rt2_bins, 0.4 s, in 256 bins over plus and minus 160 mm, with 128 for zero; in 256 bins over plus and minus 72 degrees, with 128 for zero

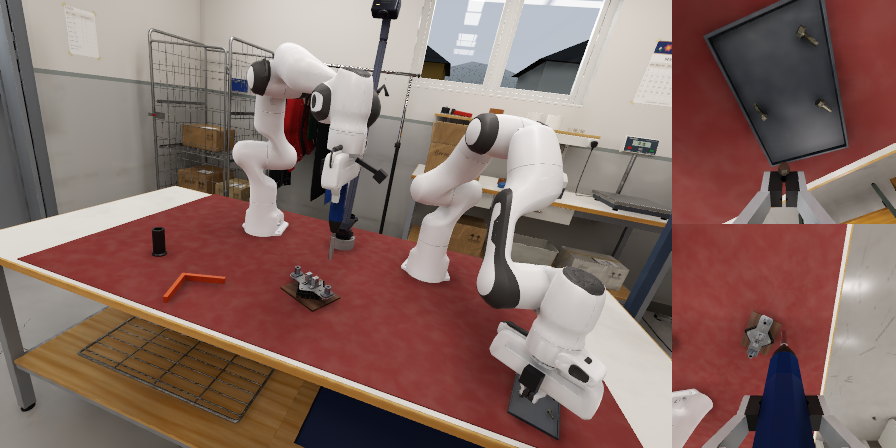R 508 96 363, 0 0 -100, 100 0 0, 34. L 613 603 56, -1 -1 -100, 59 81 -1, 3. Camera 1262 304 576, -90 -25 -35, -31 94 13

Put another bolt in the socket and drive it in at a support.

0 128 128 128 128 128 128 178 126 119 130 124 129 134 254
